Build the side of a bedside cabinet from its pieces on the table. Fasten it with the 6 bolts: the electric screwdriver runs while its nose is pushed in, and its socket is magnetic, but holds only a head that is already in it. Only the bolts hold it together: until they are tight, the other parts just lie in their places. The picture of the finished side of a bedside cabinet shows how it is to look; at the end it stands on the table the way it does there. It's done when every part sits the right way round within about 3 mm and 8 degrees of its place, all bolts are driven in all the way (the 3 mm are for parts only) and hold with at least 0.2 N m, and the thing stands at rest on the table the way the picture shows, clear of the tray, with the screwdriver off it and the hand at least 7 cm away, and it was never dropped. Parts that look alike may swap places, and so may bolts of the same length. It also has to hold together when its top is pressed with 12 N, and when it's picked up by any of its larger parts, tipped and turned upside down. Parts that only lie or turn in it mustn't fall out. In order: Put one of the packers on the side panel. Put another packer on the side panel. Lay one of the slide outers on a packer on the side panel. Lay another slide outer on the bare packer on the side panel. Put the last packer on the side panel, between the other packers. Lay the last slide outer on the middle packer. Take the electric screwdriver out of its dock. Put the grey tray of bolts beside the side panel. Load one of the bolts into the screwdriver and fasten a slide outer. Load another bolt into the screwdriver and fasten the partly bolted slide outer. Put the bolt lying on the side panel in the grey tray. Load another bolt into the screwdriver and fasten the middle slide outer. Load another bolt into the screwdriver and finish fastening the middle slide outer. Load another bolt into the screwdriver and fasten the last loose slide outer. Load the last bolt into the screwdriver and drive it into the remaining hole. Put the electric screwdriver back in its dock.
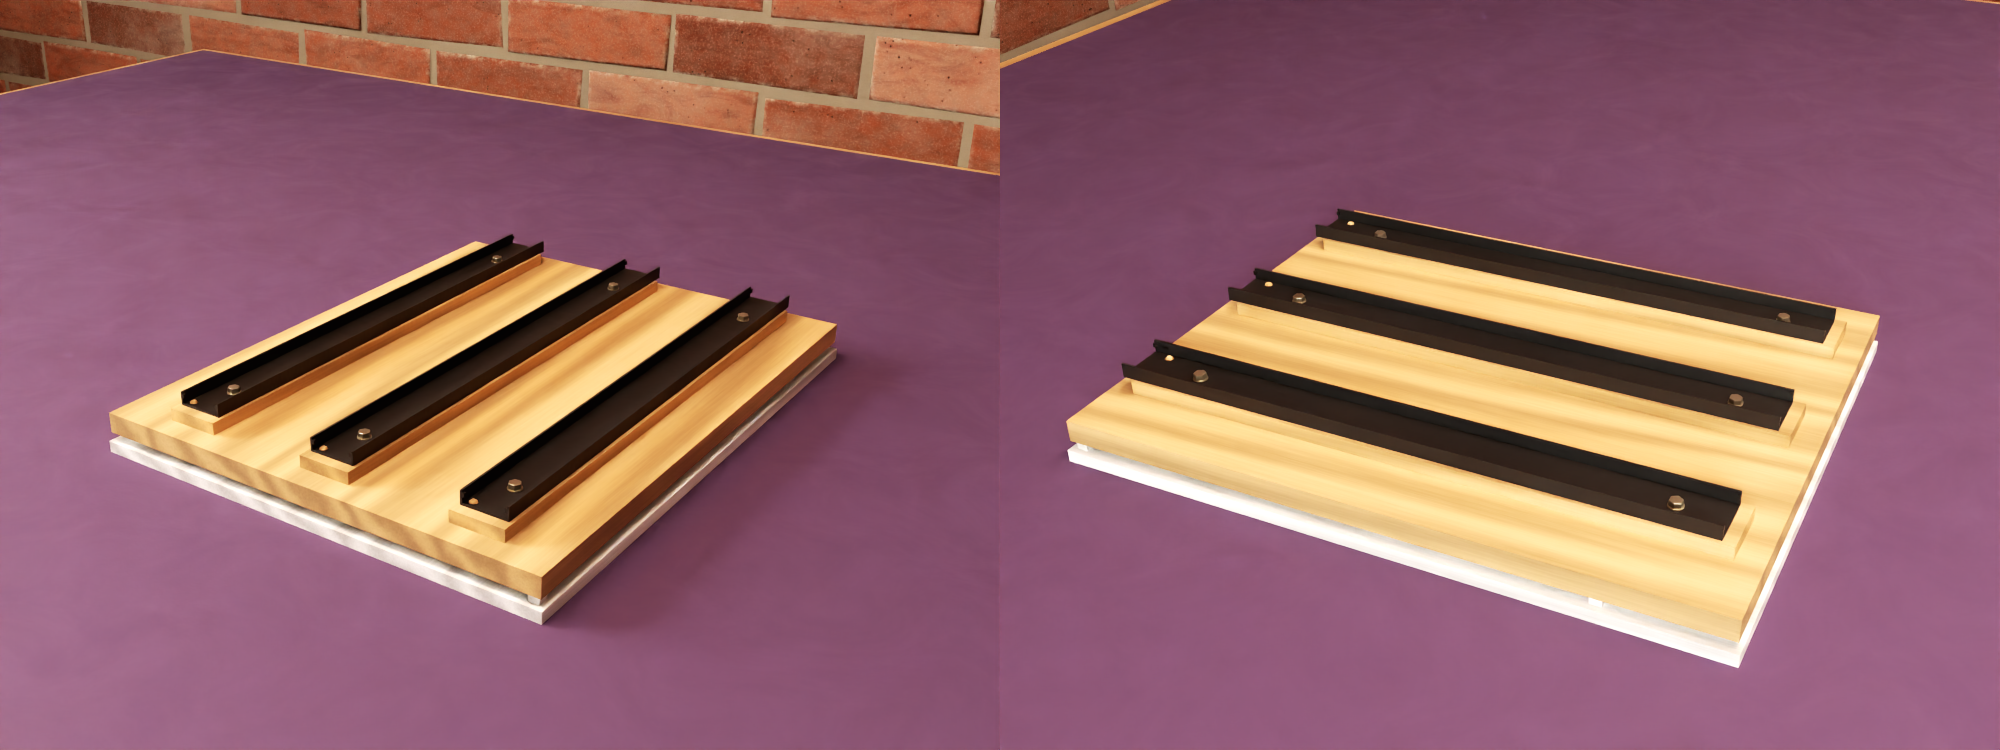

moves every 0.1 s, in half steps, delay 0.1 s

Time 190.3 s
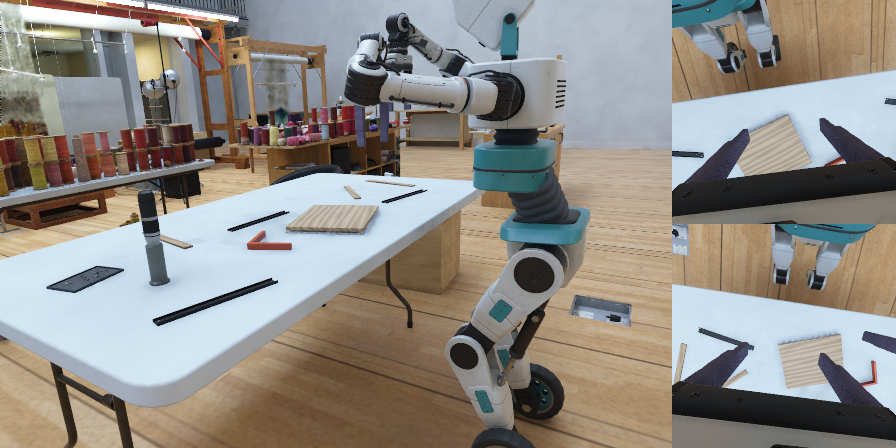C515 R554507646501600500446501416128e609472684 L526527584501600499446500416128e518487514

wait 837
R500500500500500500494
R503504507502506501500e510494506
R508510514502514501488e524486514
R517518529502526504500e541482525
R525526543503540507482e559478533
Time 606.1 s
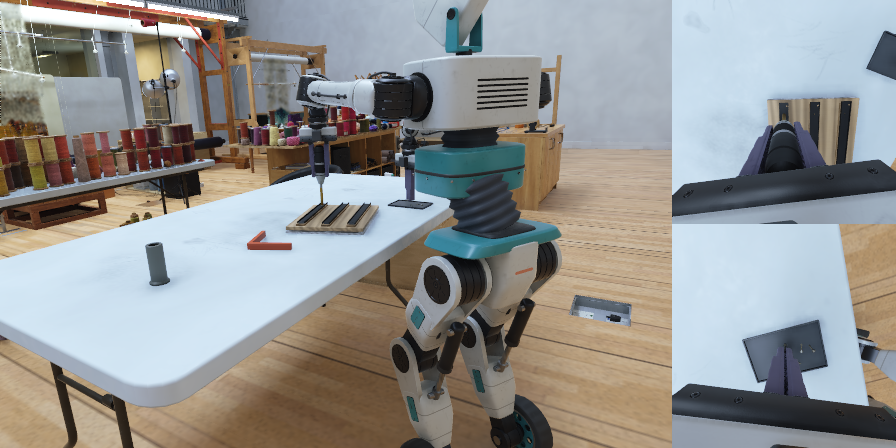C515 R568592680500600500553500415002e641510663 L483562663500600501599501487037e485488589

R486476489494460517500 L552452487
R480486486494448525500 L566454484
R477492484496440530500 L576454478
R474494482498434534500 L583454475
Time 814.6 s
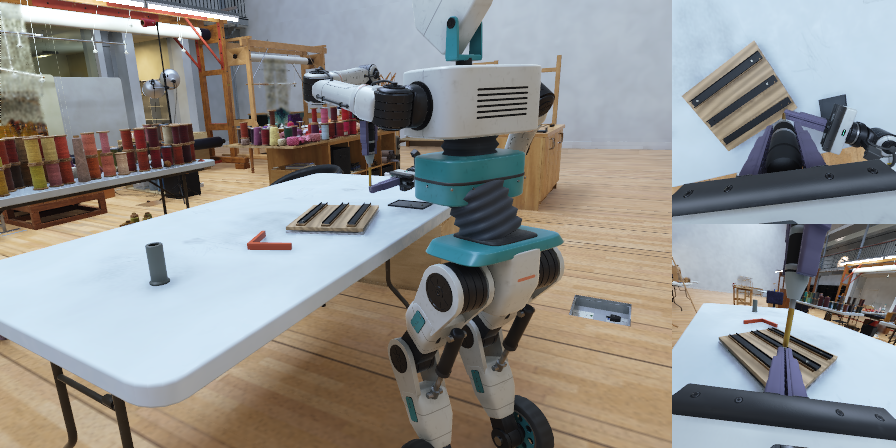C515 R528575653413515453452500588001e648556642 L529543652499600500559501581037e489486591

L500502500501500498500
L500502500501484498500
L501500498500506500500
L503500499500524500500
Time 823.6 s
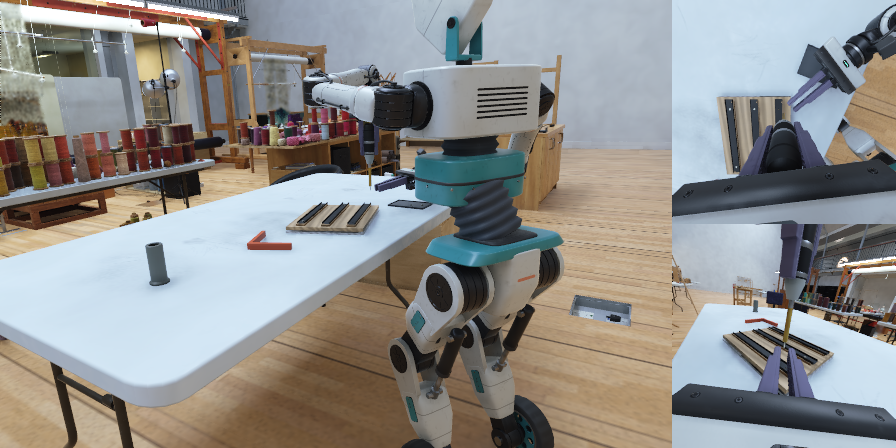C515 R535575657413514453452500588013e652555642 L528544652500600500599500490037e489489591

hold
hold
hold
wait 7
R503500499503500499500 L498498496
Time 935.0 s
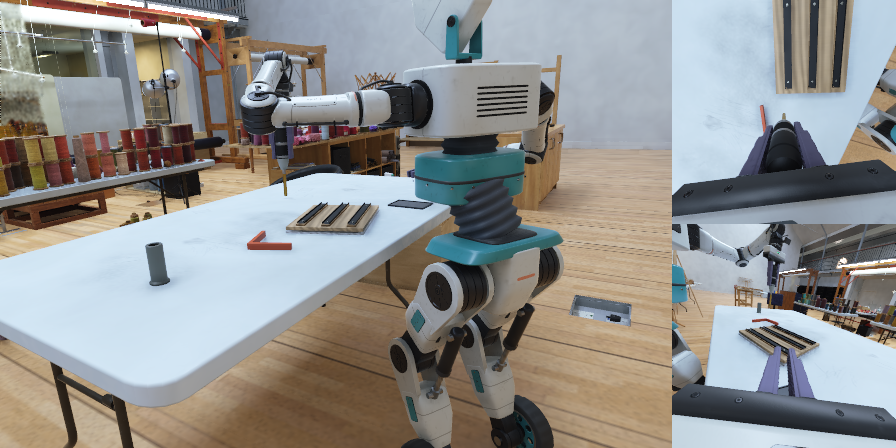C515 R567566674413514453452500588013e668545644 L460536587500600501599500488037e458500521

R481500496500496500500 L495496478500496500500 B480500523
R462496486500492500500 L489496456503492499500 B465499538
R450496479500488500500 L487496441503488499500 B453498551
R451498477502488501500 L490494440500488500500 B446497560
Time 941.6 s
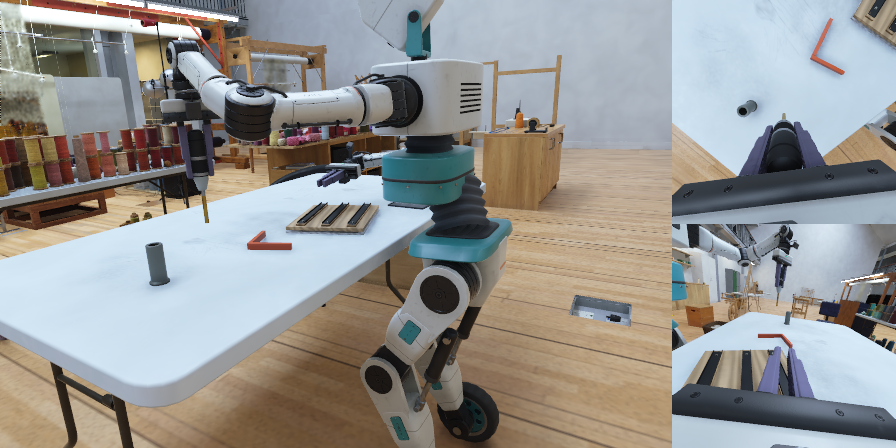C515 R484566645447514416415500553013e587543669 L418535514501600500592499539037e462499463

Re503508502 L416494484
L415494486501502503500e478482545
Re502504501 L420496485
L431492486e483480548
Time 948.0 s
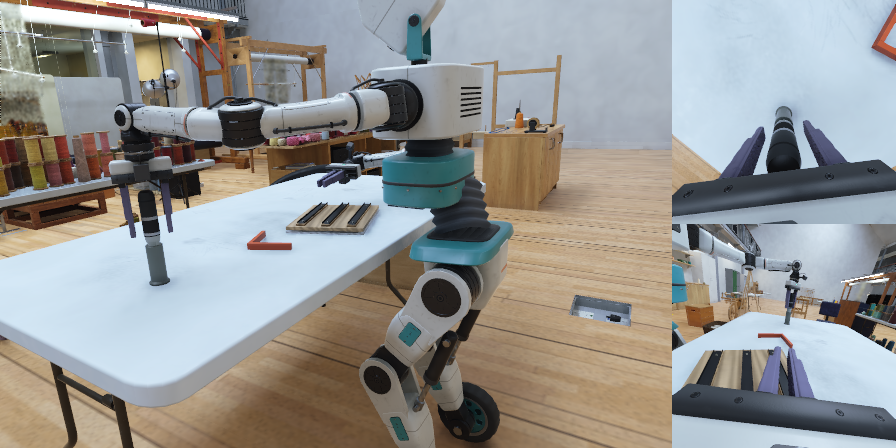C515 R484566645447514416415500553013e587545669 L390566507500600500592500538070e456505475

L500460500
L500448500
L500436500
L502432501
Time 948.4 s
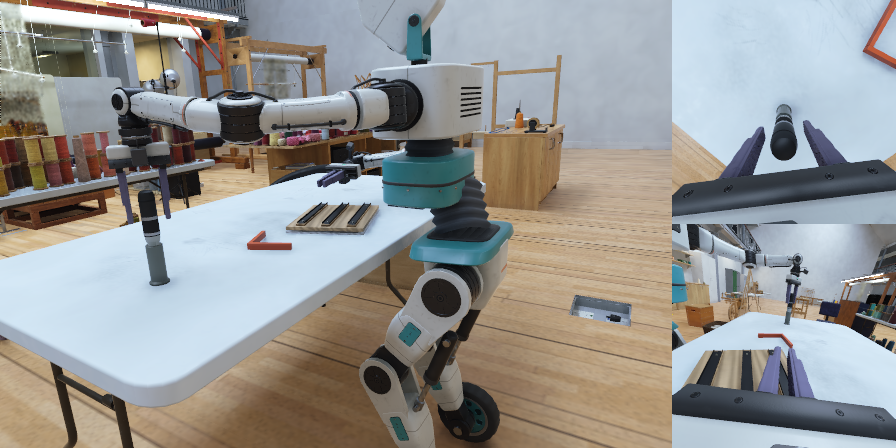C515 R484566645447514416415500553013e587545669 L390556506500600500592500538070e456502475

L502432501
L500432500
L500430500
L500436500
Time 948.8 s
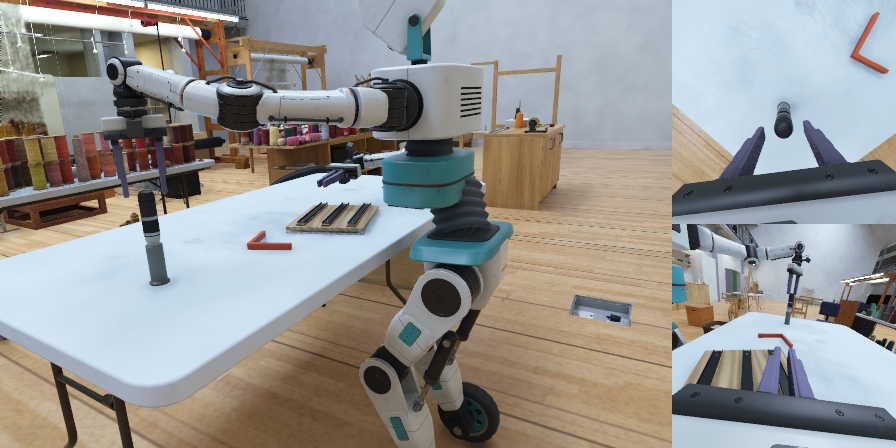C515 R484566645447514416415500553013e587545669 L390541507500600501592500538070e455496478

L498444499
L498456499
L500470500
L500484500
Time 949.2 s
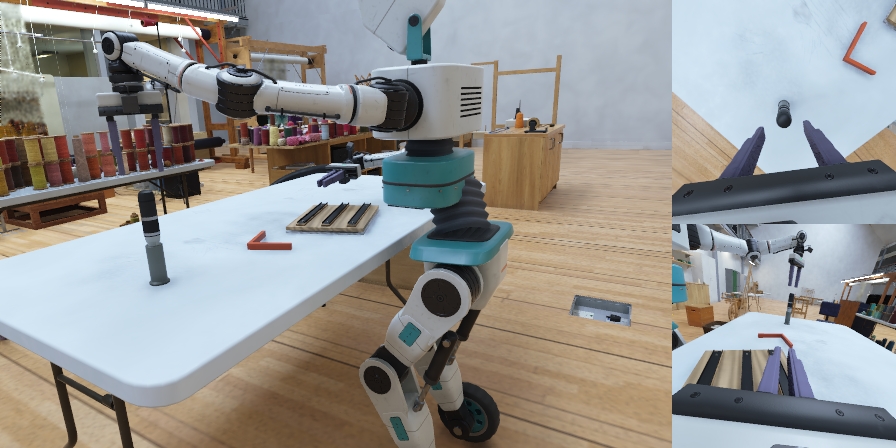C515 R484566645447514416415500553013e587545669 L389529507500600501592500538070e454490482

hold
hold
hold
hold
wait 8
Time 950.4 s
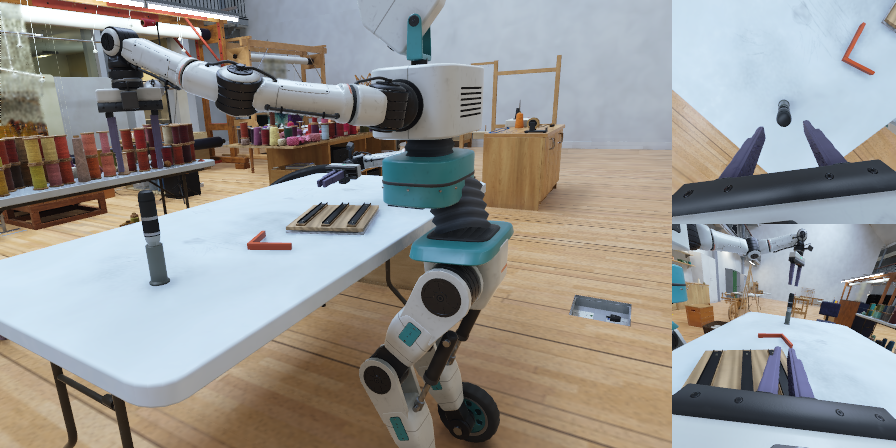C515 R484566645447514416415500553013e587545669 L389528507500600500592500538070e454489483

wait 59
R505500503502500497500
R513498506503502490500
R526498511507504481500
R544498517511506470500
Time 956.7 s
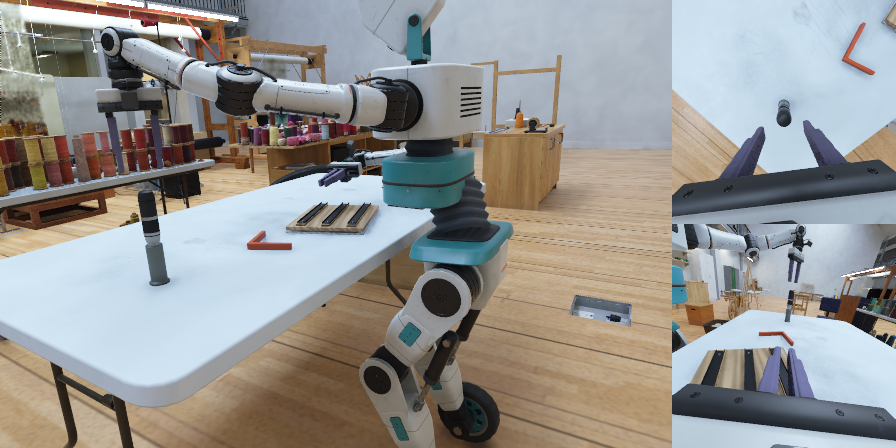C515 R486566646447519417416504554013e589544670 L389528507500600500592500538070e454489483

R558494524515508460500
R568492530517512452500
R575492531519516449500
R578492533520518447500
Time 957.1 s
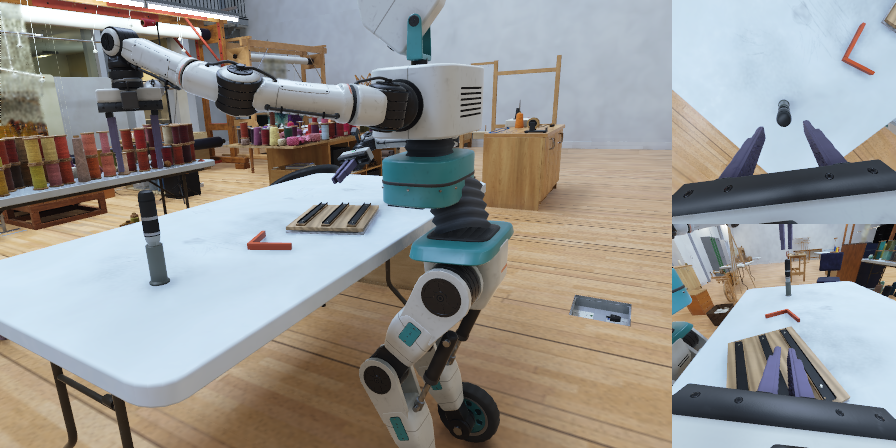C515 R500565652451545425425523562013e602532676 L389528507500600500592500538070e454489483

R580492534521520450500
R580492534522522452500
R580492534523524453500
R579490536525528454500
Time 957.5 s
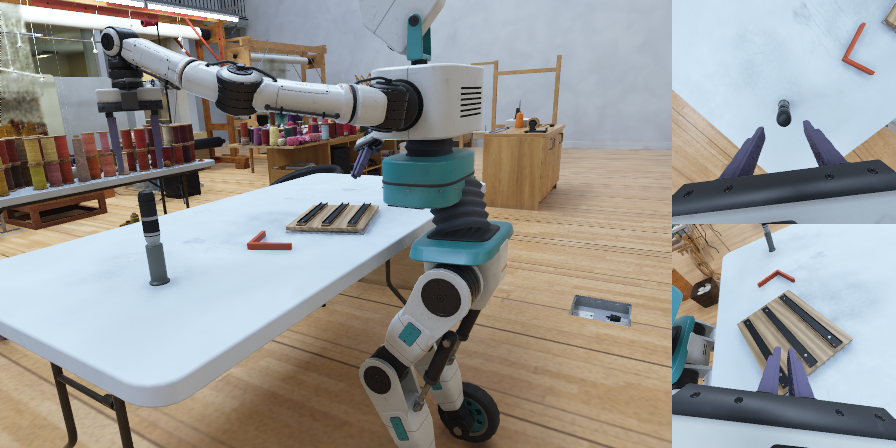C515 R518563660463573443449535578013e614516679 L389528507500600500592500538070e454489483

R579488536526530457500
R580486537529532459500
R580486537530532462500
R580484537531534465500
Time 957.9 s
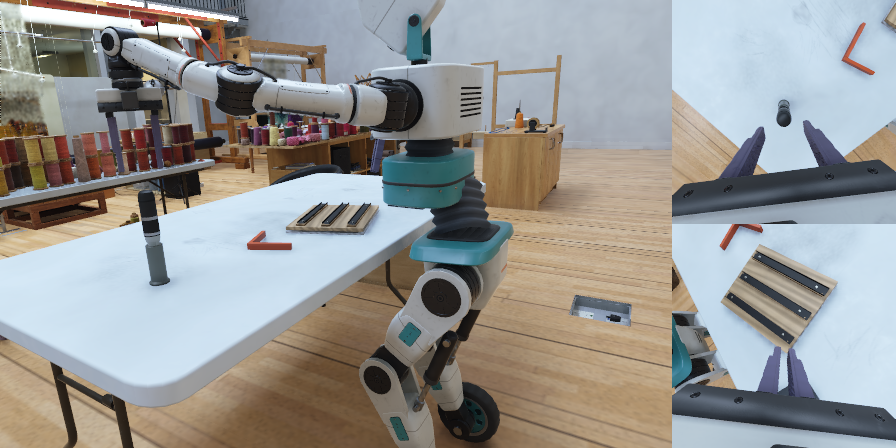C515 R535560668479593469480527594013e623506677 L389528507500600500592500538070e454489483

R576484537530534469500
R567486531528530473500
R554488523521522480500
R535492516514514488500
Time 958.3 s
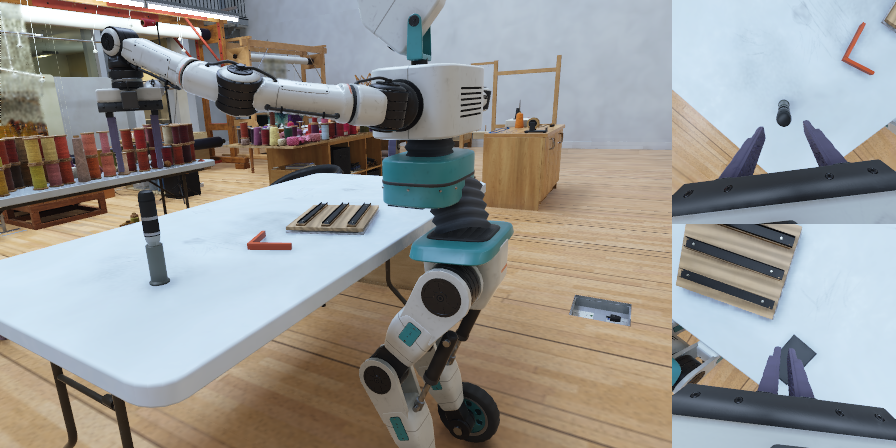C515 R551557675495600494508507599013e628501675 L389528507500600500592500538070e454489483

R520494510510508492500
hold
R500500500
hold
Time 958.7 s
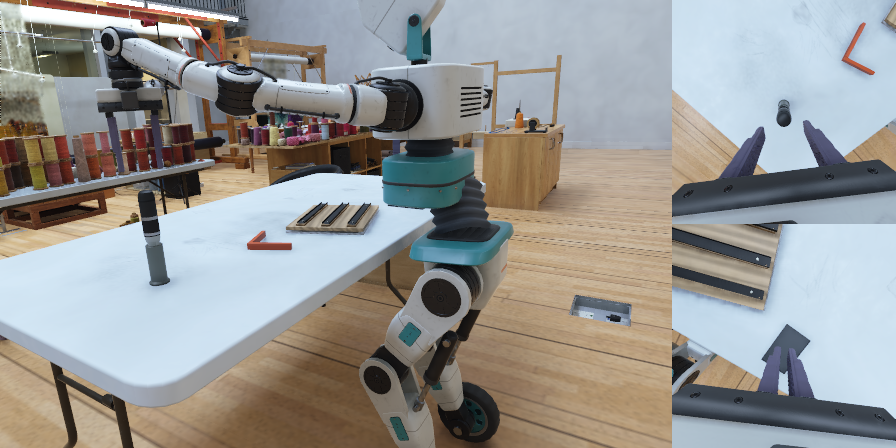C515 R555556677500600500513500599013e629500675 L389528507500600500592500538070e454489483

hold
hold
hold
hold
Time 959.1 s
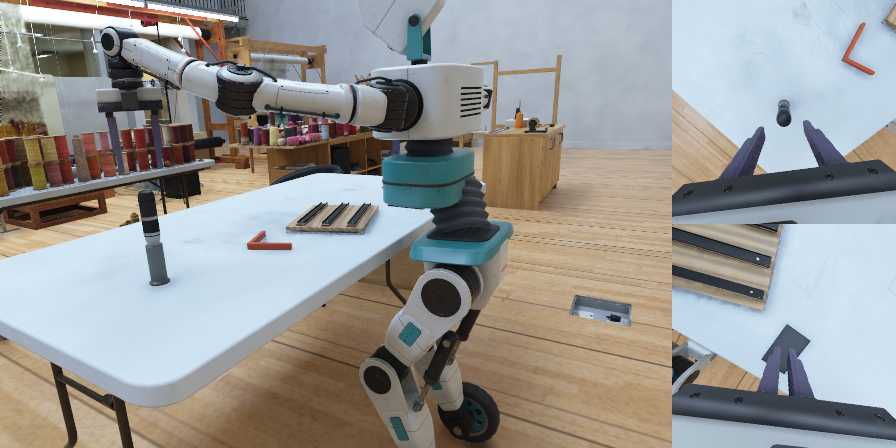C515 R555556677500600500513500599013e629500675 L389528507500600500592500538070e454489483

hold
hold
hold
hold
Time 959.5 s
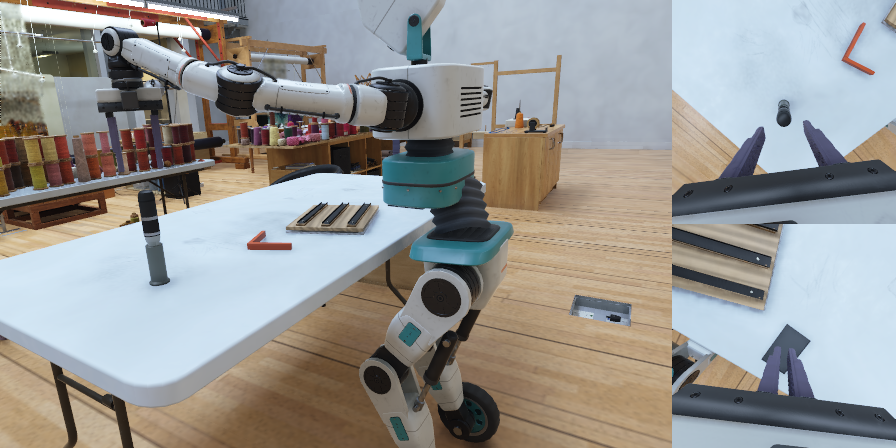C515 R555556677500600500513500599013e629500675 L389528507500600500592500538070e454489483

done
